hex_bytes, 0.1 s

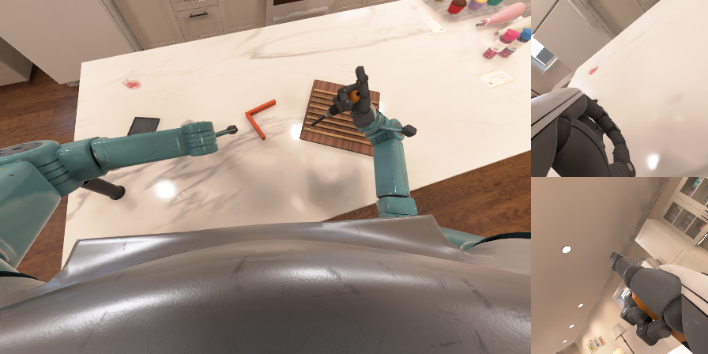R 153 316 308, -88 -24 -41, -26 -47 84, 0, tips 67 94 79, 22 40 69, 5 34 57. L -220 512 330, -8 99 9, 68 12 -72, 0, tips 18 -40 106, 19 -52 108, 7 -45 63. Base. Head -4 68. Camera 550, 0 93 38, 100 0 0

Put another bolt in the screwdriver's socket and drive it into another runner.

800800800800800800FFF80080080080080080080080080081A85D84B7F88037BCFFF800800800800800800800800800800800800800800
